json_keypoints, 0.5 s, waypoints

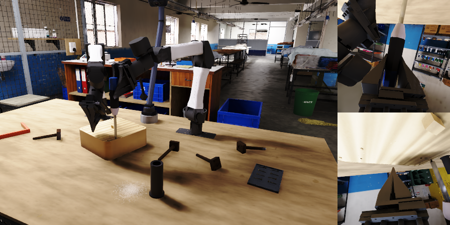R 441 -23 863, 60 18 -78, -29 96 0, 0. L 434 84 1015, 78 -46 -42, 50 87 -2, 34. Camera 1135 604 1220, -88 -37 -30, -39 92 2
{"right": {"points": [368.6, -44.3, 956.6, 443.4, -32.3, 863.0, 437.7, -13.2, 863.0]}, "left": {"points": [340.0, 139.5, 1065.8, 447.2, 107.7, 1014.7, 420.6, 61.2, 1015.9]}}

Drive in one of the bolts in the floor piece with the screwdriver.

{"right": {"points": [368.6, -44.4, 956.4, 443.4, -32.4, 862.8, 437.7, -13.2, 862.9]}, "left": {"points": [340.3, 138.1, 1065.6, 445.2, 102.0, 1014.8, 423.5, 64.3, 1015.7]}}
